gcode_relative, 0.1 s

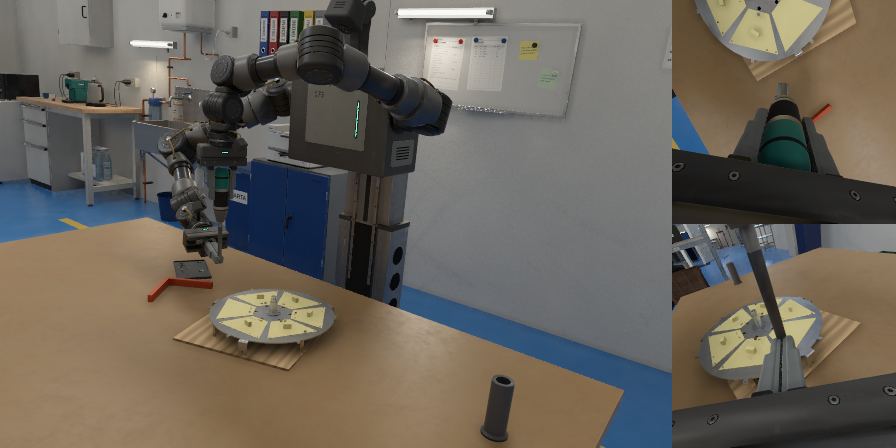R 497 -63 882, 33 91 -24, 94 -34 0, 0. L 501 -51 1052, 0 0 -100, 91 -42 0, 36. Base. Camera 1362 953 1353, -77 -58 -26, -61 79 7

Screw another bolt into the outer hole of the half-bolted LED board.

T1 G91 G1 X0.1 Y1.0 Z0.0 A0.0 B0.0 C0.0 S15.4
T2 G91 G1 X0.0 Y0.0 Z0.0 A0.0 B0.0 C0.0 S0.0
